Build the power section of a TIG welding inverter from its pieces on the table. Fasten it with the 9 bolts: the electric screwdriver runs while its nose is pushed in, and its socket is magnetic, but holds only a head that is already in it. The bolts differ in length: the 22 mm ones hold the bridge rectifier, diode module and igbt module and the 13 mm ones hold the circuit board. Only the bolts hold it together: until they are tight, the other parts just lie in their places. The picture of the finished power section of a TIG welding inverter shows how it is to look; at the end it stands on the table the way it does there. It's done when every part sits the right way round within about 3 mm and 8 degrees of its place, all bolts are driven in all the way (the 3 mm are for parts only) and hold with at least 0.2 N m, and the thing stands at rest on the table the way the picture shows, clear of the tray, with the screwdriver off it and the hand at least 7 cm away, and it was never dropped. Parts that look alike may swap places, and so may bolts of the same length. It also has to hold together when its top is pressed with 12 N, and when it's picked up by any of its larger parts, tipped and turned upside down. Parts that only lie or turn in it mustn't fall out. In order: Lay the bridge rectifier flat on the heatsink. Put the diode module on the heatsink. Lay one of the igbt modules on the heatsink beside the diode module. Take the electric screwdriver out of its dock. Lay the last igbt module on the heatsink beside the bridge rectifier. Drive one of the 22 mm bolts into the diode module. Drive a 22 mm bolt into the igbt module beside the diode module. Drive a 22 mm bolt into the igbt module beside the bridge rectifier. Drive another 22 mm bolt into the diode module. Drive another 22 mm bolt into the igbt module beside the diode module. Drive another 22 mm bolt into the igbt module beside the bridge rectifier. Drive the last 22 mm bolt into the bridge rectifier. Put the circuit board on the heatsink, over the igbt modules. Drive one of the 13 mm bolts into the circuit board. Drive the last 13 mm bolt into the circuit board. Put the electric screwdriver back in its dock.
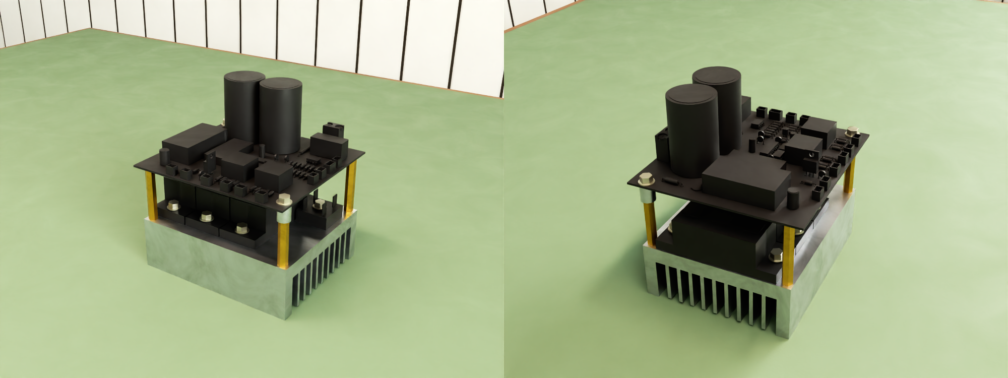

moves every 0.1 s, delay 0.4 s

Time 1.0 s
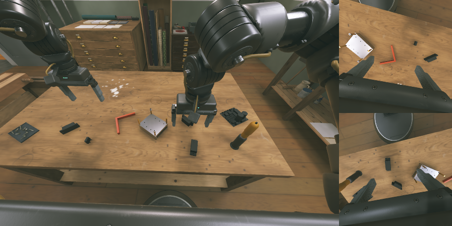C549 R519589314500600501400500503110e580514319 L415581341500600500400500504110e388487288

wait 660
R500498500 L500498500
R500493500 L500493500e500494500
R500487500 L500487500e500487500
R500481500e500481501 L500481500e500480501
R500477499e500476501 L500476499e500475501
R500471499e500471500 L500471499e500470500
R500467500e500467500 L500467499e499467501
R500463500e500463501 L501464500e499463502
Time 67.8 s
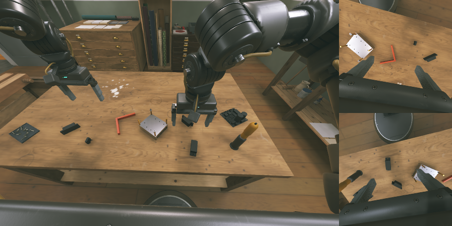C549 R519588314500600501400500503110e580513319 L415581341500600500400500504110e388487287

R501462500e500460503 L501461500e498458503
R501461500e500458505 L500461500e497455505
R501461500e499458507 L500461500e495452507
R500463499e499458509 L500463500e494451510
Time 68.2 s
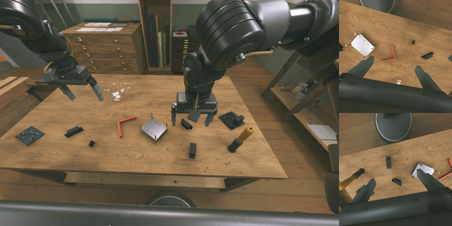C549 R519587314500600501400500503110e580512319 L415580341500600500400500504110e388486287

R500465500e499458511 L500465500e494448511
R500468500e498460513 L499469499e494448513
R500473500e498464515 L500473499e494450514
R500478500e498469516 L500478500e494453515
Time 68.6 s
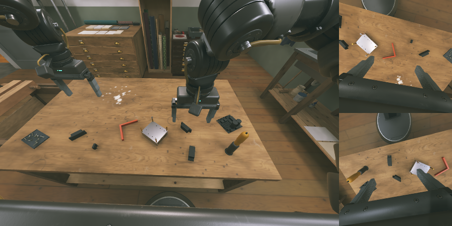C549 R520582314500600501400500503110e580508317 L415574341500600500400500504110e389484285

R500484500e499474516 L500484500e494459515
R501491500e499481515 L500491500e494467515
Re499488514 Le494476513
Re499493511 Le494484511
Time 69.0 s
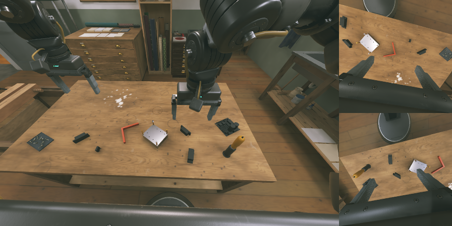C549 R519579314500600501400500503110e580506316 L415571341500600500400500504110e390483284

hold
R500500500 L500500500
hold
hold
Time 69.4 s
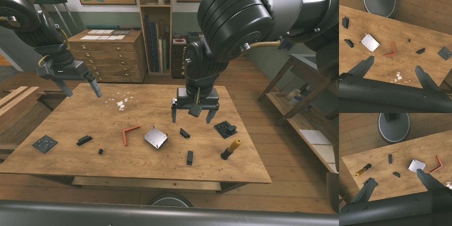C549 R519584314500600501400500503110e580510318 L416577341500600500400500504110e389485286

hold
hold
hold
hold
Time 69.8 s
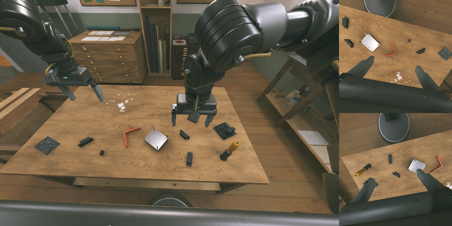C549 R520589314500600500400500503110e580513319 L415581341500600500400500504110e388487287

hold
hold
hold
hold
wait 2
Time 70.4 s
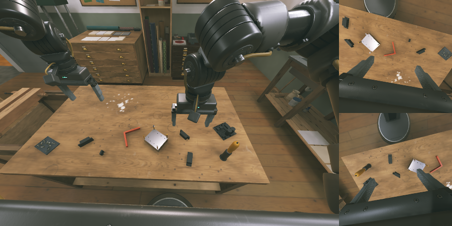C549 R520588314500600501400500503110e580513319 L415581341500600500400500504110e388487287

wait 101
L498499500
L494499499501501499500
L489499498502503499500
L483498497502504498500
L478498496503505498500
L475498496504506498500e481501482
L472500494504508497500
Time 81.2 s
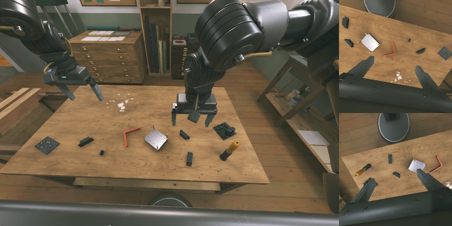C549 R519588314500600501400500503110e580513319 L414580341500600501400500504110e387487287

L469501491504509497500
L467505489505511496500e472511471
L467507487506512496500
L468511485507514495500
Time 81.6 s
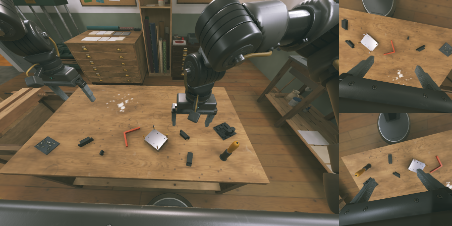C549 R520589314500600500400500503110e580513319 L407580340503600505401503511110e381488281

L470515484508516495500e467524466
L473521483509518494500
L479526483509519494500
L485531484510521494500
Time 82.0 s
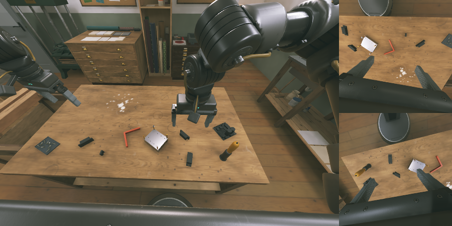C549 R520589314500600500400500503110e580514319 L394582336510599510404507526110e370492270

L490537484511523494500
L493542485511523496500
L493549484510523498500e479551483
L493555484509524501500e482554488
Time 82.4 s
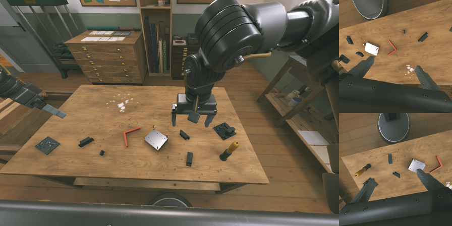C549 R520589314500600501400500503110e580514320 L383590330522596518413510549110e356504257

L496561483508526503500e485557494
L502565482506528505500e489556501
L510567482506531505500e493557507
L519567482505535504500
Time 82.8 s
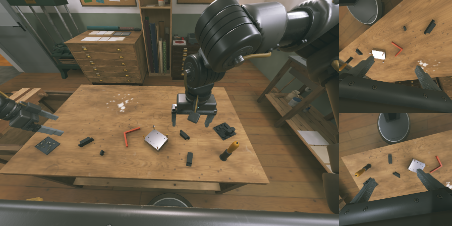C549 R520589314500600501400500503110e580514320 L379606323534591523434506575110e346523248

L527563484505539504500
L533561483505542504500e505552526
L536556485506545504500e509545532
L537552487507549504500
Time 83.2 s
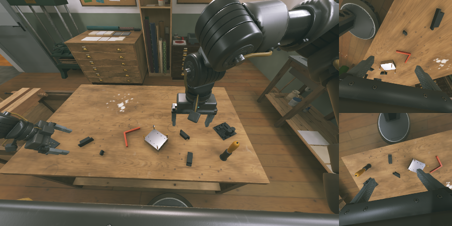C549 R520588314500600501400500503110e580513319 L380631316538591518466496594110e341545247

L537548488507552504500e517538543
L532540489507552504500e520528544
L528533492507553504500e523521546
L522528494506554505500e525518547
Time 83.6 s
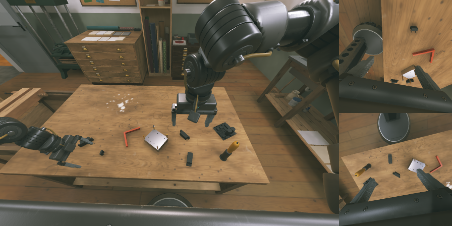C549 R520589314500600501400500503110e580513319 L391654310540592503520488597110e343566256

L515523498505554505500e526512547
L508518502504553506500e527506546
L502513506504553506500e529500545
L496508510503551507500e528496542
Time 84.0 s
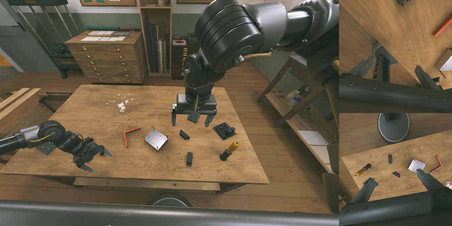C549 R520589314500600501400500503110e580514319 L404672306531594485580483558110e350579273

L490503514501549508500e528492539
L486499518500547509500e529489537
L483495521499543510500e528486533
L481492522498540511500e526486530
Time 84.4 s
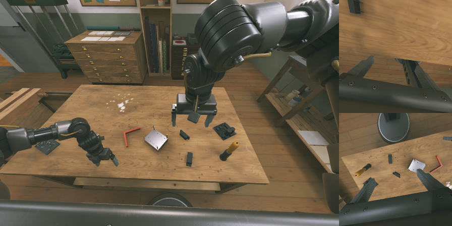C549 R520589314500600501400500503110e580514319 L408680306509597477598488487110e361582292

L481489524498537511500e525485526
L481487524497534511500e523484523
L482485524497530511500
L483486522497525510500e518486517
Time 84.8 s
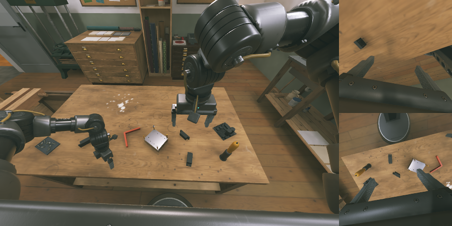C549 R520589314500600501400500503110e580514319 L403681313482596480571498430110e372578306

L485486521497521509500
L487487518497518508500
L490488514498513507500e512490509
L493491510499509505500
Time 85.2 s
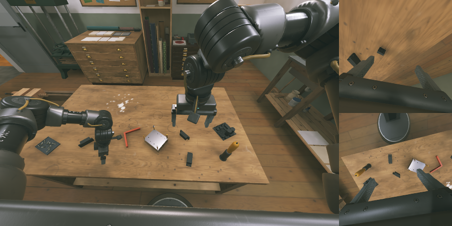C549 R520589314500600501400500503110e580514320 L396676323461592490530503405110e381572315

L496495506499506503500
L498498502
hold
hold
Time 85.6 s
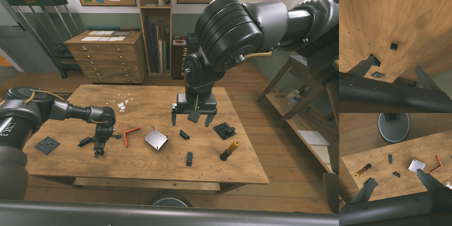C549 R520589314500600501400500503110e580513319 L390670330450586498505501400110e386567320

L501500500
hold
hold
hold
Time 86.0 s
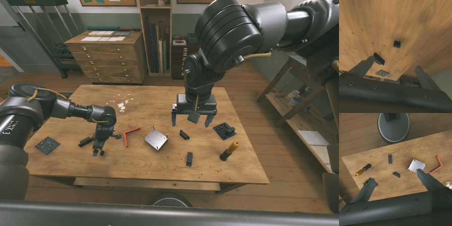C549 R520589314500600501400500503110e580514319 L389669332447585500500500400110e387566321

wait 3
L500503500
L500508500
L500517499
L499524498
L499530498
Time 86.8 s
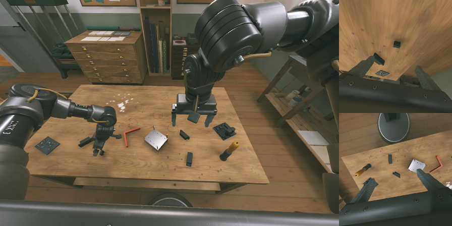C549 R520589314500600501400500503110e580514319 L390669332447585500500500400110e387566321

L500531499501500501460
L501526500501500500460
L501518500500500500460
L501509501500500500460
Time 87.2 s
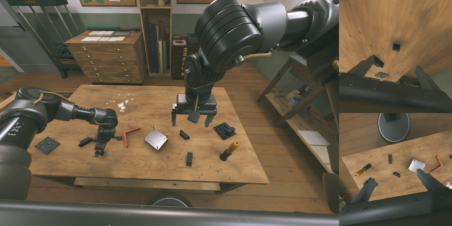C549 R520589314500600501400500503110e580514319 L389675331447585500500500400110e389571321

L501504500500500500461
hold
hold
hold
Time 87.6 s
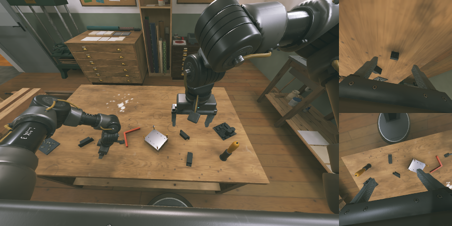C549 R520589314500600501400500503110e580514319 L389685331447585500500500400085e392578320

hold
hold
hold
hold
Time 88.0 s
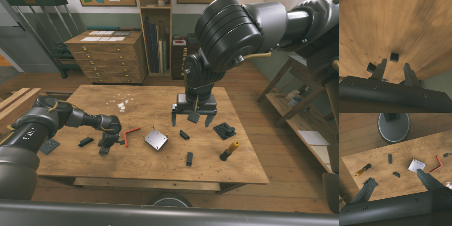C549 R520589314500600501400500503110e580514319 L390686331447585500500500400046e392579321

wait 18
L499502500
L497506501
L493512501500501500500
L489518500e494514492
L487520500e491519488
L487520500e490520486
L489516501
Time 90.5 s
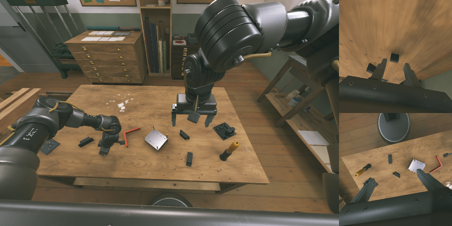C549 R520589314500600501400500503110e580514319 L389688332447585500500500400046e392580320

L492512501
L496507501
L498503501
L499501500
